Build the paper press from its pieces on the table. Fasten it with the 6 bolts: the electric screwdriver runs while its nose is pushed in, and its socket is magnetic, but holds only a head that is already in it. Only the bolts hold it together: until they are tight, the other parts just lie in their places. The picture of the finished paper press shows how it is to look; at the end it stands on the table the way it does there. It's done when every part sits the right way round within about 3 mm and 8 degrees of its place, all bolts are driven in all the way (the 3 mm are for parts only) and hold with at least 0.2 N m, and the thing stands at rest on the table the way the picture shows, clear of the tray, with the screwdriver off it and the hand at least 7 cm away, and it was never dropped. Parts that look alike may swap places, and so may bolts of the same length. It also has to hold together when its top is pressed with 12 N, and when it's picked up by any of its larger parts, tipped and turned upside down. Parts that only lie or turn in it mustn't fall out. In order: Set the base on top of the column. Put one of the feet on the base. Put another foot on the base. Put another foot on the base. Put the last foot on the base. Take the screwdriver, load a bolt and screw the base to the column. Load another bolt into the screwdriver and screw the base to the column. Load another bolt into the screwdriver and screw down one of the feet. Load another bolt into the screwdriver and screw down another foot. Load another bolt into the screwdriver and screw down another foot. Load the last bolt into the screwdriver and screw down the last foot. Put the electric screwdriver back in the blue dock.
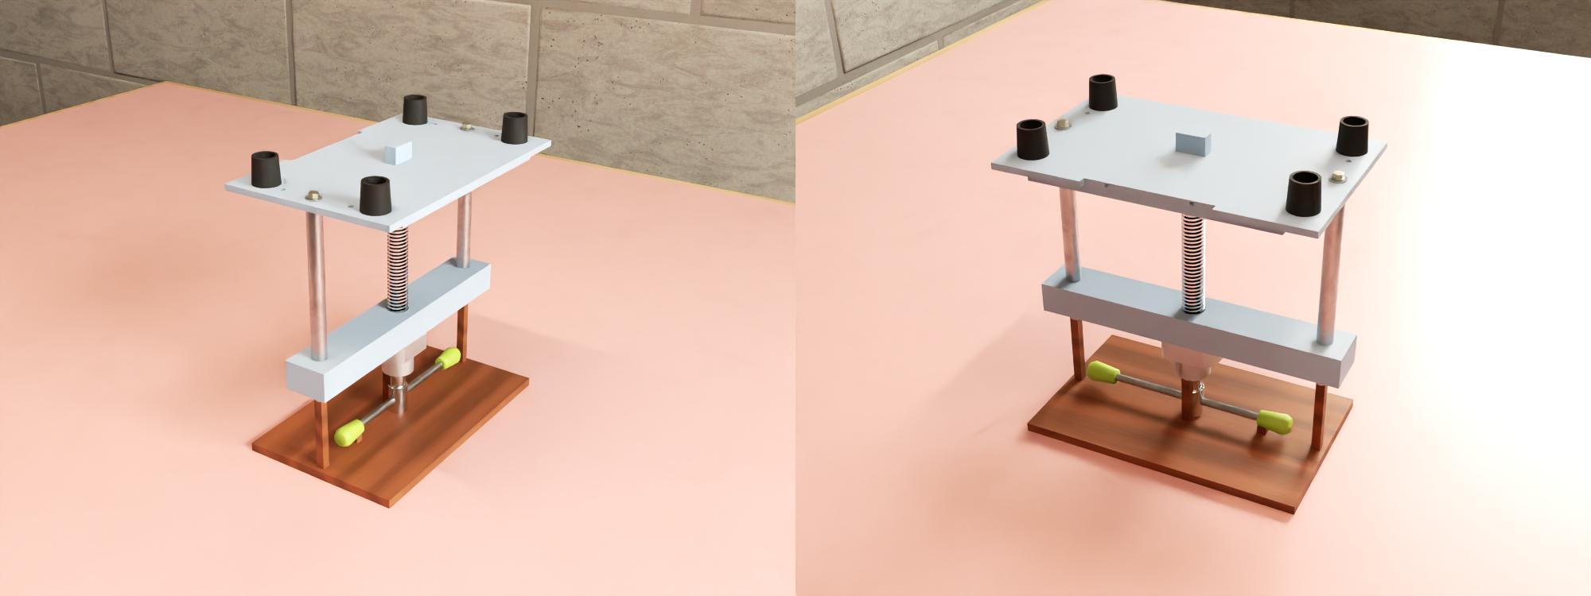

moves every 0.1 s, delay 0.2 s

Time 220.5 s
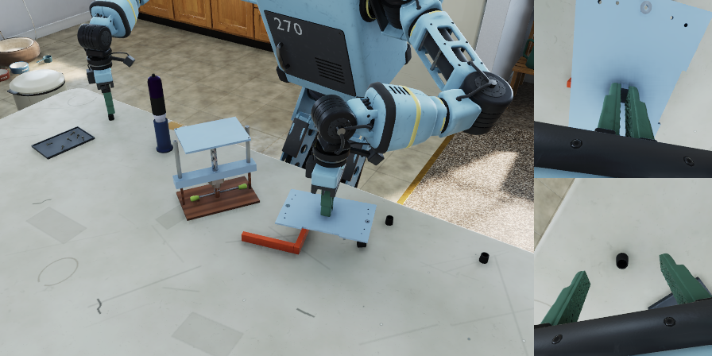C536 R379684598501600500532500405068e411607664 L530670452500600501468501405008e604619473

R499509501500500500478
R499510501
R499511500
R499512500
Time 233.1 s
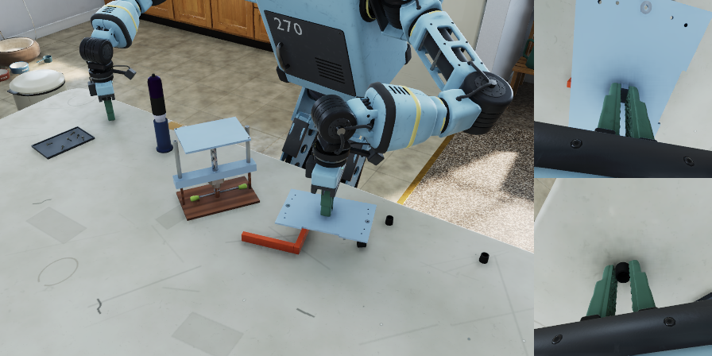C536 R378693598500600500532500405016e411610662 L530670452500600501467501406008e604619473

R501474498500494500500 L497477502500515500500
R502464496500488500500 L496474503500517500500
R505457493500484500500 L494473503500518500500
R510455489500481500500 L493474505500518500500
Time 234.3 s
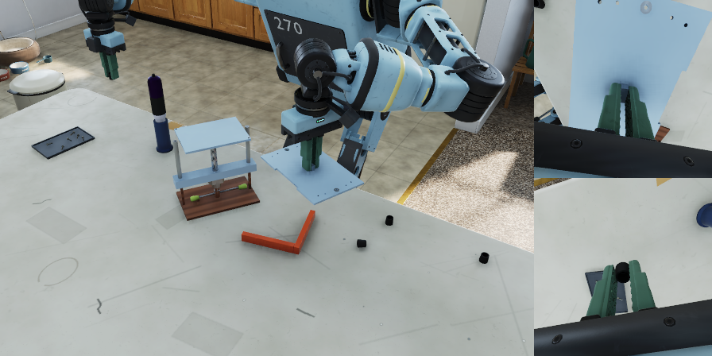C536 R393648579500600500585500447016e406601653 L519644460501600501412501453008e593607467

R528474465500479500500e494494462 L481486514500519500500
R528476464500479499500 L480487514500519500500e481487497
R528477463500479499500e497488459 L480488514500518501500e482485497
R529480464500479500500e499483459 L480491515500518500500
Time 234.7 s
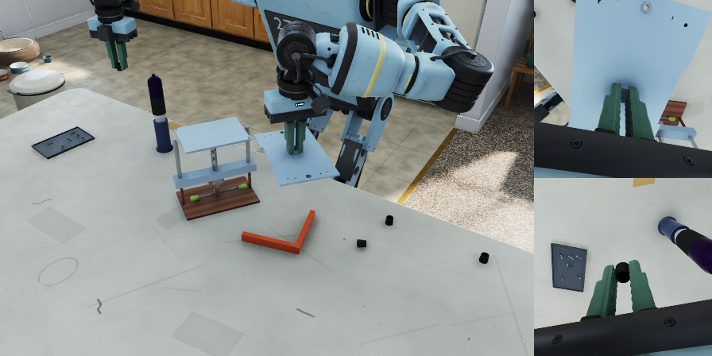C536 R405636564500600500597500476016e403598637 L511639466501600501402501481008e585601466

R530479463499479501500e502477460 L480491515500518500500
R530481462499480500500e505478459 L480492515500518500500
R531485461500479499500e508477458 L480494515500519500500e480489500
R532491461500479500500 L479495515500519500500
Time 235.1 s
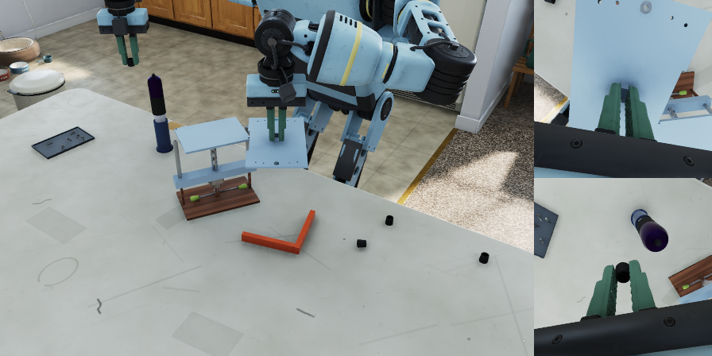C536 R417627547500600500600500508016e404590619 L502635472500600501400500508008e576598466

R530496463499480500500e512491460 L479494515500518501500e479492502
R526503468499482500500 L479496516500518501500
R519506477500487500500 L479498516500518500500
R510506488500493500500 L479499516500519500500
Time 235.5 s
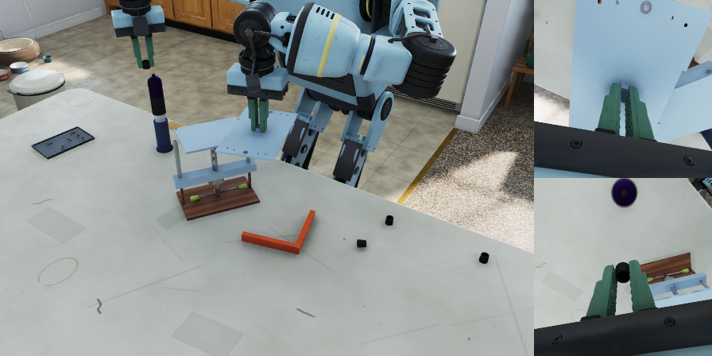C536 R431624531501600500592499538016e409585601 L493634478500600501407500536008e567595466

R504503496499497500500 L479499515500519500500
R501501499499498500500 L479499516500518500500
R501500500 L480501516499518500500
L481502514499518501500e480498507
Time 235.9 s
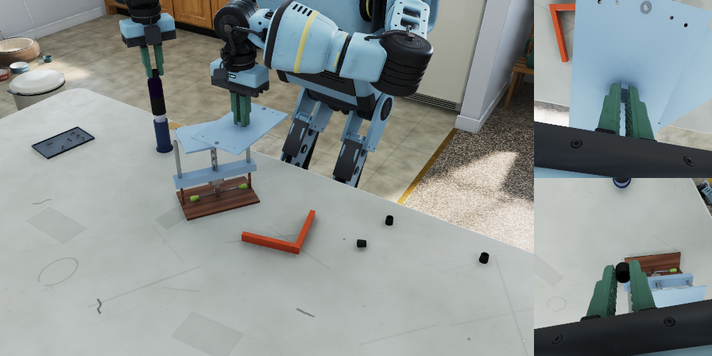C536 R435626526500600500588500547016e410586598 L484635485501600501421500561008e557595469

R501500500 L480504513500518501500
L479505514500519500500
L481508514500518500500
L484508511500516500500
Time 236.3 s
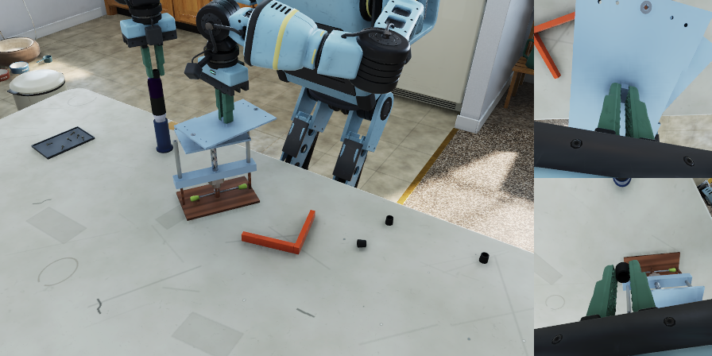C536 R435626526500600500588500548016e410586597 L475637491500600500441500581008e548596472

L489508508500513500500
L495505504500508500500
L498502502
L500499501500501500500
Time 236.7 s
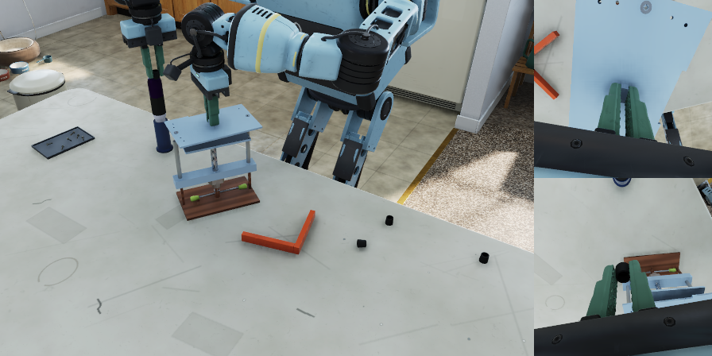C536 R435626526500600500588500548016e410586597 L469641496500600500461500592008e543598475

L500498501500501500500
hold
hold
hold
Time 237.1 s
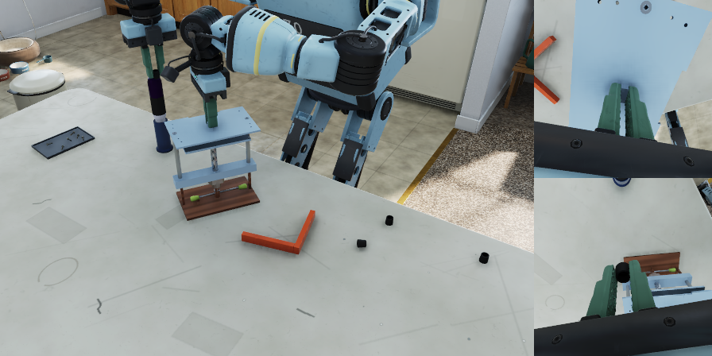C536 R435626526500600500588500548016e410586597 L469642496501600500463500593007e542598475

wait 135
L500499501500501500500
L500500500
L500502500
L500503500
L500504500
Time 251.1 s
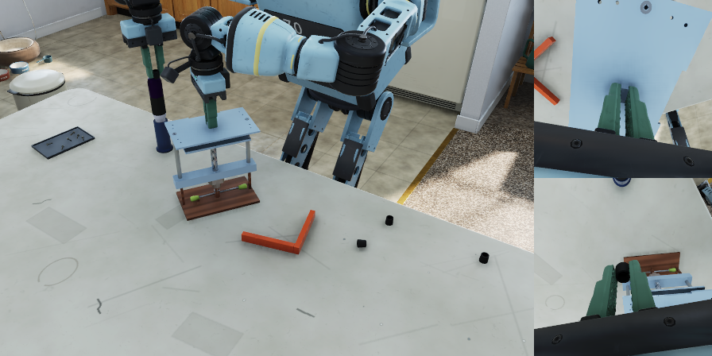C536 R435626526500600500588500548016e410586597 L469643496501600500464500593007e542598475

L500503500
L500502500
L500501501
L500501501
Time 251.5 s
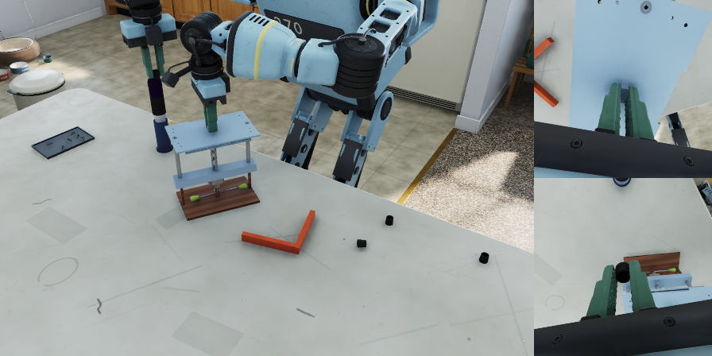C536 R435626526500600500588500548016e410586597 L469645496501600500464500593007e542600475

L500500501
L500500501
hold
hold
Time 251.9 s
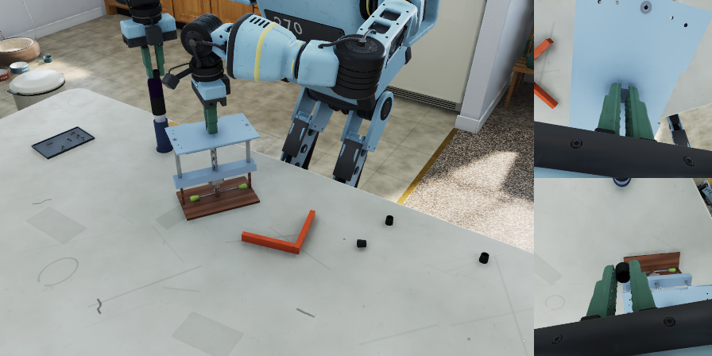C536 R435626526500600500588500548016e410586597 L469646496500600500464500593007e542600475

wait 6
Le497529506
hold
hold
L500499501500501500500
hold
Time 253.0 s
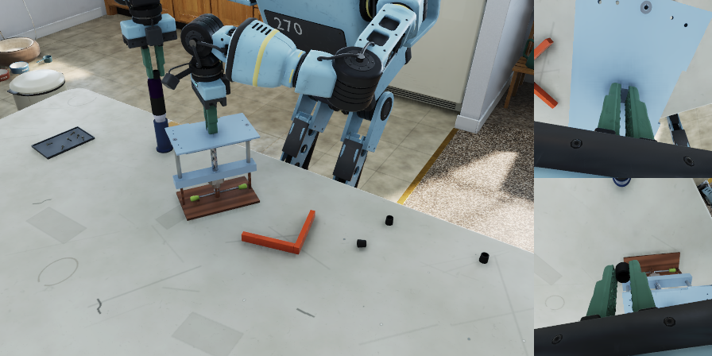C536 R435626526500600500588500548016e410586597 L469646496500600500464500593008e542607477

hold
hold
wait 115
L500501501500500500518
hold
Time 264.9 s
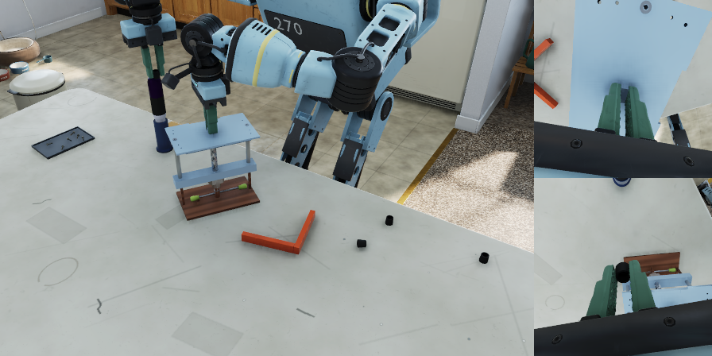C536 R435626526500600500588500548016e410586597 L469646496500600500464500593008e542607477

hold
hold
hold
hold
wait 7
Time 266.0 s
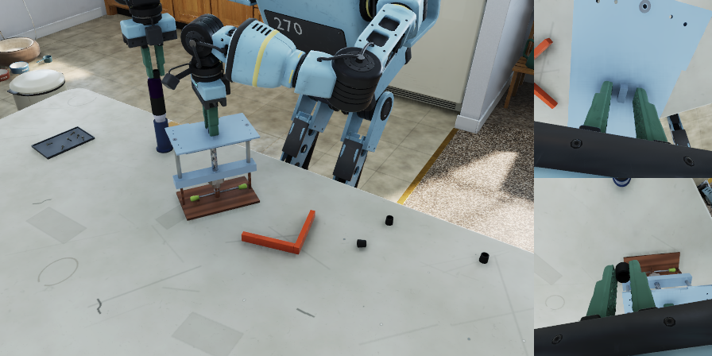C536 R435626526500600500588500548016e410586597 L469646496500600500464500593026e542608477

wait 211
L500499500
L501496500e502492498
L502490499e503484496
L503483499500501501506
L512480495500502502500e513481490
L522480488499503503500e527478485
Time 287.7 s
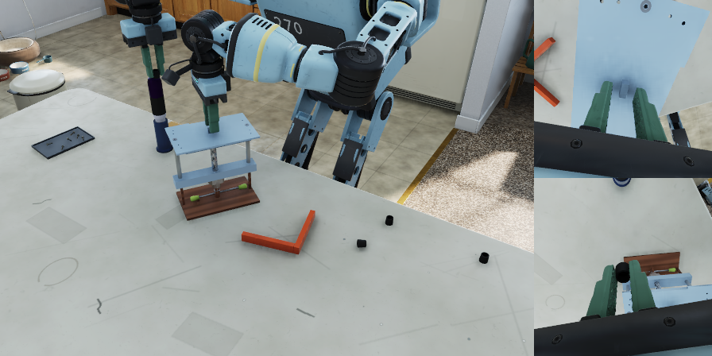C536 R435626526500600500588500548016e410586597 L469642496500600500465500594030e543603475

R503501495 L533487482499504504500
R506504488 L540495478499505504500
R510511478 L545505475499505504500
R513514468 L545509475499505505503
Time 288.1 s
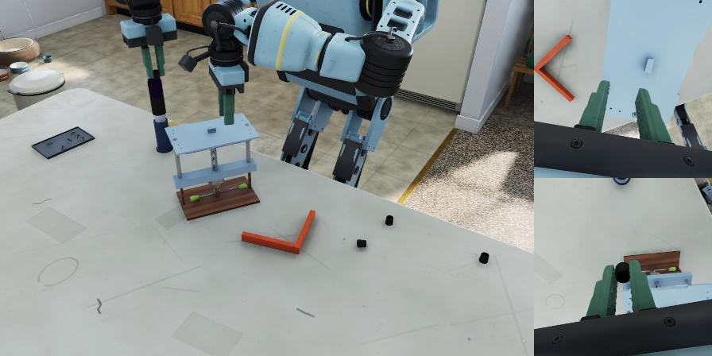C536 R436627524501600500588500548016e412586595 L482637489494600498470500595032e558598469

R517519461 L545513476499505505500
R519521458 L545515477499505504503e560504499
R517521462 L544516477499505504500
R513519469 L543517478499505505500
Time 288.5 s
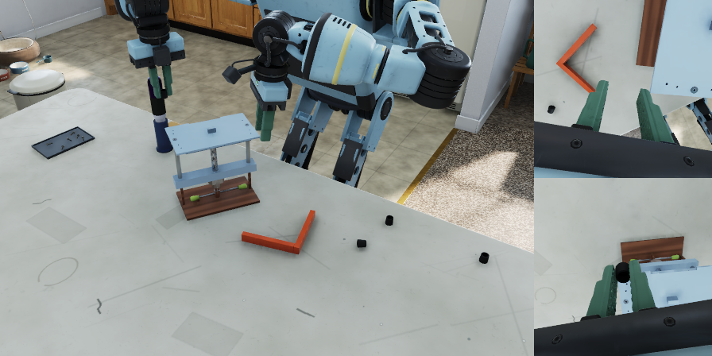C536 R443634508501600501588499548016e420590581 L502642478487599497477500597038e584601466

R507513481 L543519478499505505500
R502506492 L543521478499505505504
R500502497 L542522479499505505500
R501501499 L541523479499505505500
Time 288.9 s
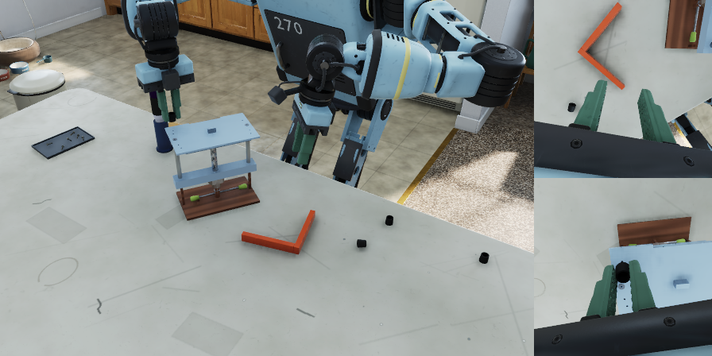C536 R446640499500600500588500548016e427592573 L521650468479598497485500599042e610602471

R501501500 L541525479500505505500
L540528480500505505500
L538531482499505505500
L535534484499505505500
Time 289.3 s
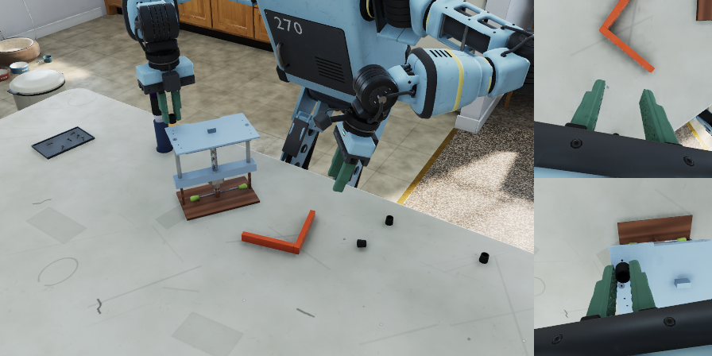C536 R447641498500600500588500548016e427592573 L539661459471596498493499600042e629599481

L529535485500505505500
L521534488500504504500
L513524492500502503500
L506513497500501501500
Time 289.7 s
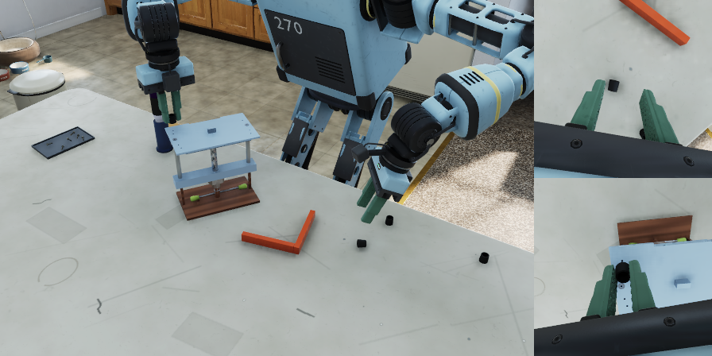C536 R447641498500600500588500548016e427592573 L551676453464593500500500600042e635597486

L501505499
L499503500
L500502500500500500500
hold
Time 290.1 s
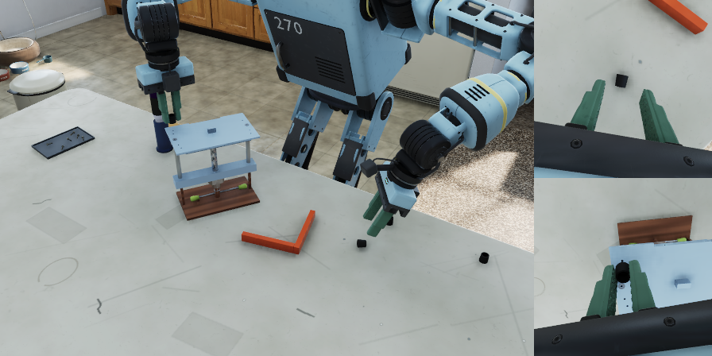C536 R447641498500600500588500548016e427592573 L553680452463593501501500600042e635598486

hold
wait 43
R500501500
R500503500
R499506500
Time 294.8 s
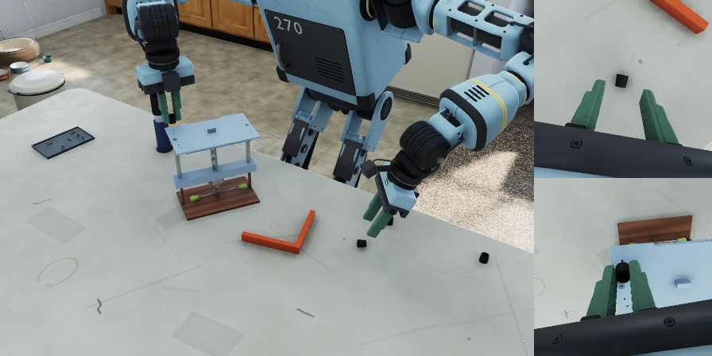C536 R447641498500600500588500548016e427592573 L553680452463593501501500600042e635598486

R499509501
R499510501
R500508500e499500500
R500505500
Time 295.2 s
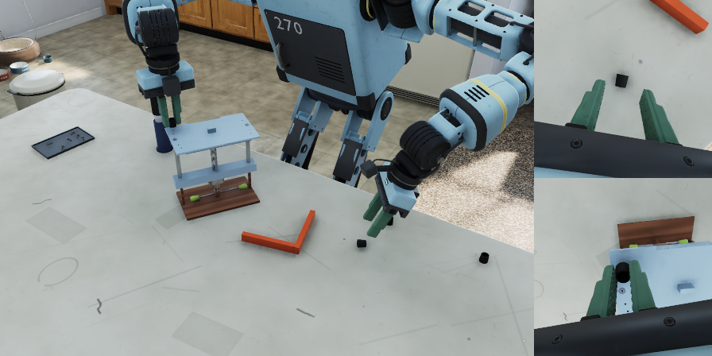C536 R446644499500600500588500548016e427594573 L553680452463593501501500600042e635598486

R500503500
hold
hold
hold
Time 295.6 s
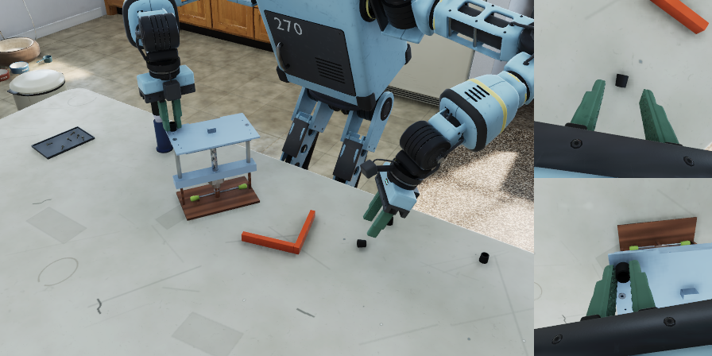C536 R446646499500600500588500548016e427594573 L553680452463593501501500600042e635598486

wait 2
R500500500500500500514
R500501500500500500512
hold
R500500500
hold
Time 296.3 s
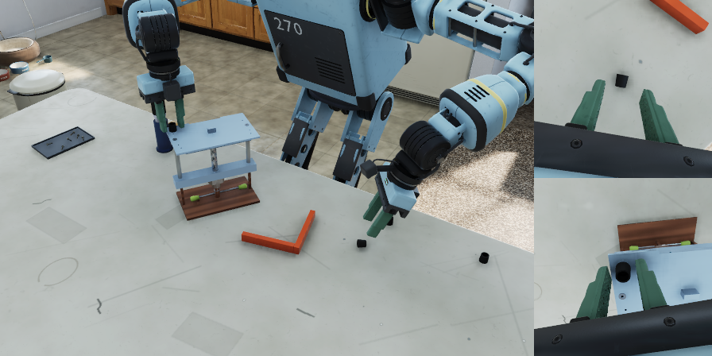C536 R446646499500600500588500548028e427594573 L553680452463593501501500600042e635598486

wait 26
L499500500500500501500
L499501500500500502500
L499503500500500505496
L498507501500500510500
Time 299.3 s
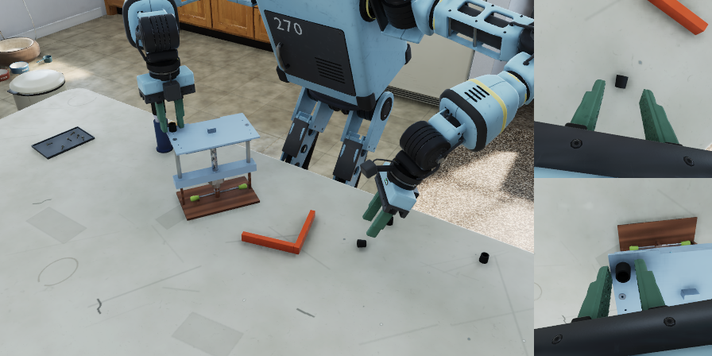C536 R446646499500600500588500548028e427594573 L553680452461592501501500600042e636598486

L498510501500500514492
L497511500500500517500
L497511500500499518489
L498512500500499516500
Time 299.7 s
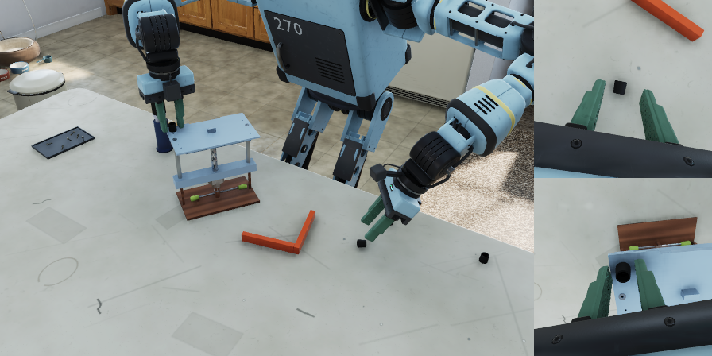C536 R446646499500600500588500548028e427594573 L552684452444583501501500600042e637598487

L499513499500499512500
L499513498499499508500
L499511499
L499507501
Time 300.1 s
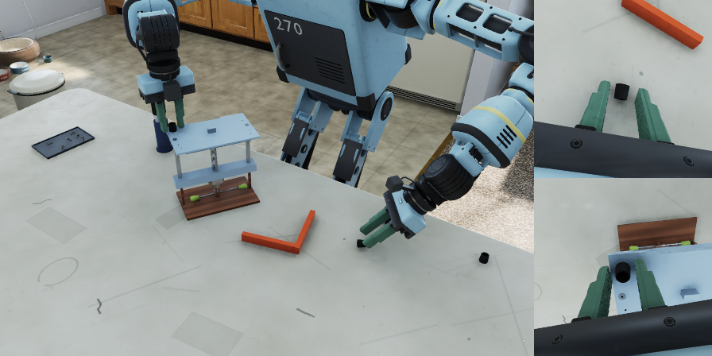C536 R446646498500600500588500548028e427594573 L551690451430571499499500600031e637601487

L499504501
hold
hold
hold
